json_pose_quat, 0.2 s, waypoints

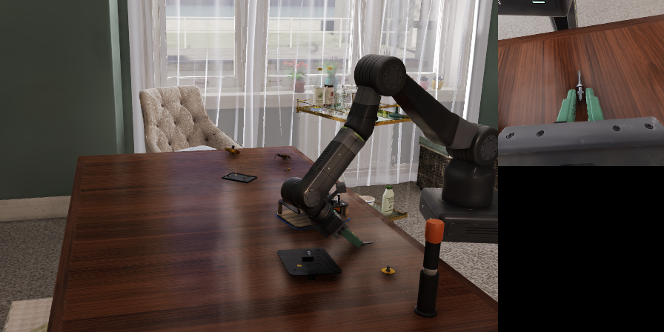R 416 208 777, -74 -15 -65, -21 98 1, 15. Base. Camera 621 1679 1403, 6 -96 -27, -100 -7 1
{"arm": {"position": [0.416, 0.208, 0.777], "rotation": [0.413, 0.095, -0.905, 0.040], "gripper": 0.015}, "base": [0.000, 0.000, 0.000]}

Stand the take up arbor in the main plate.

{"arm": {"position": [0.415, 0.208, 0.775]}}
